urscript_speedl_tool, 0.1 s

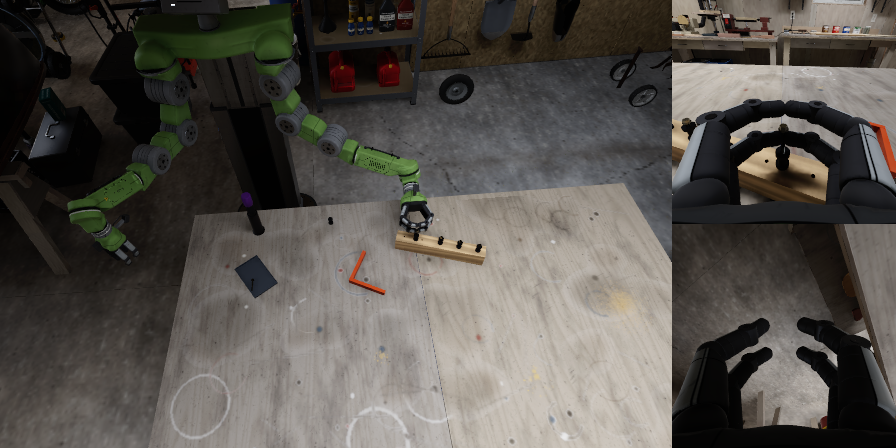R -798 1149 729, -1 100 0, 88 1 -47, 28, tips 18 -22 147, 18 22 147, -18 22 147, -18 -22 147. L 205 1159 796, 4 12 -99, -100 0 -4, 0, tips 18 7 130, 18 -6 129, -18 -8 130, -18 7 130. Base. Camera 1286, -5 81 58, 100 7 0

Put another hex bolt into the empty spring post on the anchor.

speedl(in_tool([0.000, 0.000, 0.000, 0.00, 0.00, 0.00]), a=5) # right
rq_move(198) # right
set_thumb([0.000, 0.000, 0.000]) # right
set_index([0.000, 0.000, 0.000]) # right
set_middle([0.000, 0.000, 0.000]) # right
set_ring([0.000, 0.000, 0.000]) # right
speedl(in_tool([-0.024, 0.003, -0.010, -0.01, 0.29, -0.01]), a=5) # left
rq_move(255) # left
set_thumb([0.000, 0.000, 0.000]) # left
set_index([0.000, 0.000, 0.000]) # left
set_middle([0.000, 0.000, 0.000]) # left
set_ring([0.000, 0.000, 0.000]) # left
set_base([0.000, 0.000, 0.00])
